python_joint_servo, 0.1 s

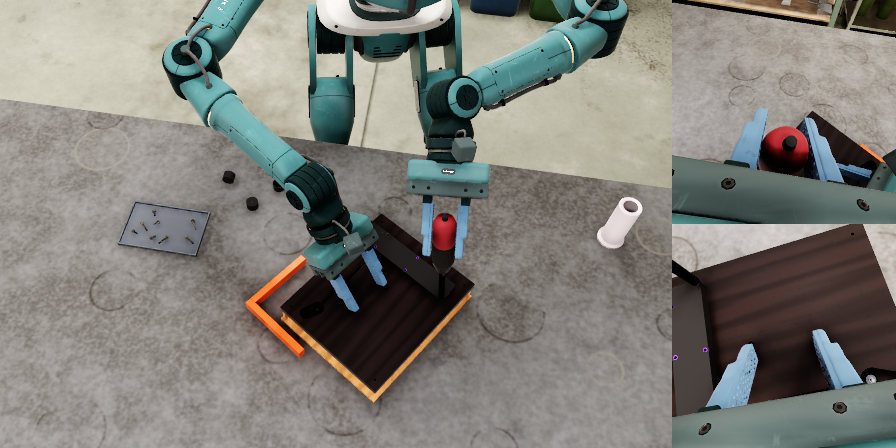R joints 79 35 -85 75 -99 49 1, 648 -137 826, 46 38 -80, 63 -78 0, 56. L joints 96 7 -89 70 -134 61 56, 683 -39 1006, 82 -15 -55, -25 -96 -11, 33. Torso joints 290. Base. Camera 1154 -239 1830, -54 6 -84, 10 100 0
right.servo_j([1.373, 0.616, -1.484, 1.308, -1.727, 0.858, 0.011])
right.gripper.move(0.056)
left.servo_j([1.678, 0.122, -1.555, 1.214, -2.334, 1.071, 0.976])
left.gripper.move(0.033)
torso.move(0.290)
base.move(0.000, 0.000, 0.000)

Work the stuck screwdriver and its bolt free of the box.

right.servo_j([1.357, 0.604, -1.498, 1.278, -1.728, 0.865, 0.002])
left.servo_j([1.676, 0.112, -1.547, 1.197, -2.316, 1.065, 0.968])
left.gripper.move(0.010)
torso.move(0.289)
